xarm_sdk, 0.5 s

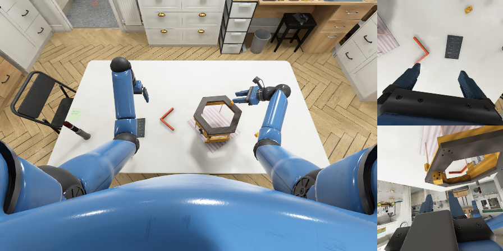R 612 -272 268, 32 71 -63, -91 41 0, 40. L 575 275 301, -1 0 -100, 0 100 0, 94. Base. Head 0 64. Camera 92 0 975, 44 0 -90, 0 -100 0
right.set_servo_cartesian([612.3, -272.4, 267.8, -179.9, 51.3, -114.4])
right.set_gripper_position(358)
left.set_servo_cartesian([575.4, 274.7, 301.4, 180.0, -0.3, -180.0])
left.set_gripper_position(850)
base.move(0.0, 0.0, 0.0)
head.move(0.1, 64.1)

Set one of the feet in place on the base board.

right.set_servo_cartesian([618.0, -260.4, 264.7, -180.2, 16.8, -114.7])
left.set_servo_cartesian([575.5, 274.9, 301.3, 180.0, -0.3, -180.0])
head.move(0.2, 64.1)
